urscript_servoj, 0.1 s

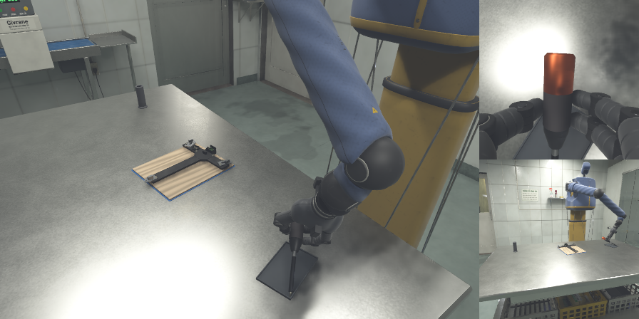R joints 77 -17 -130 66 -80 9 40, 607 126 73, -13 -46 -88, -73 64 -23, 29, tips 0 -29 175, 15 23 177, -15 23 177. Torso joints 948. Base. Camera 1064 524 669, -48 -69 -54, -82 57 0
servoj([1.3449, -0.2984, -2.2735, 1.1581, -1.3963, 0.1485, 0.7043])
rq_move(206)
set_thumb([0.000, -0.029, 0.175])
set_index([0.015, 0.023, 0.177])
set_middle([-0.015, 0.023, 0.177])
set_torso([0.948])
set_base([0.000, 0.000, 0.0000])

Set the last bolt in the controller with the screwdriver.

servoj([1.3307, -0.3049, -2.2558, 1.1171, -1.4132, 0.1837, 0.7226])
rq_move(230)
set_thumb([0.000, -0.010, 0.169])
set_index([0.015, 0.008, 0.172])
set_middle([-0.015, 0.009, 0.172])
set_base([0.000, 0.000, -0.0001])
